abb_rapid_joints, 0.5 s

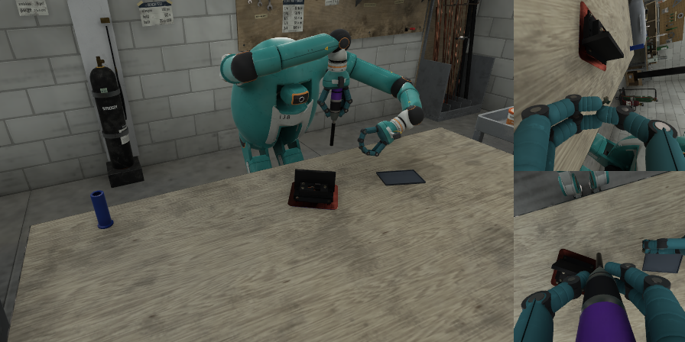R joints 118 44 -66 97 106 -99 3, 448 -16 261, -5 3 -100, 21 98 2, 20, tips 0 -20 145, 12 15 146, -12 20 145. L joints 58 63 -42 97 -50 61 -93, 463 105 105, -14 -89 -44, -32 -38 87, 0, tips 0 6 129, 12 -5 130, -12 -4 130. Torso joints 417. Base. Camera 1411 -722 664, -81 35 -47, 41 91 -3
T_ROB_R: MoveAbsJ [117.8,44.3,-65.8,96.6,106.1,-98.9,2.7], vmax, fine, tool0;
T_ROB_R: g_MoveTo 19.8;
T_ROB_R: Set_thumb [0.0,-19.6,144.9];
T_ROB_R: Set_index [11.5,14.5,145.6];
T_ROB_R: Set_middle [-11.5,20.1,145.3];
T_ROB_L: MoveAbsJ [57.8,63.4,-41.6,97.0,-49.7,61.1,-92.6], vmax, fine, tool0;
T_ROB_L: g_MoveTo 0.0;
T_ROB_L: Set_thumb [0.0,5.5,128.6];
T_ROB_L: Set_index [11.5,-5.5,129.8];
T_ROB_L: Set_middle [-11.5,-3.6,130.0];
Set_torso [416.9];
Set_base [0.0,0.0,0.0];

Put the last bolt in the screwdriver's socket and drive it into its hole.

T_ROB_R: MoveAbsJ [118.5,42.2,-65.6,95.9,106.7,-99.0,4.4], vmax, fine, tool0;
T_ROB_R: g_MoveTo 5.2;
T_ROB_R: Set_thumb [0.0,7.9,131.6];
T_ROB_R: Set_index [11.5,-1.7,138.4];
T_ROB_R: Set_middle [-11.5,-7.2,131.4];
T_ROB_L: MoveAbsJ [41.4,47.6,-30.2,99.3,-43.4,53.7,-127.6], vmax, fine, tool0;
T_ROB_L: Set_thumb [0.0,3.7,127.7];
T_ROB_L: Set_index [11.5,-3.1,128.2];
T_ROB_L: Set_middle [-11.5,-2.7,129.2];
Set_torso [419.5];
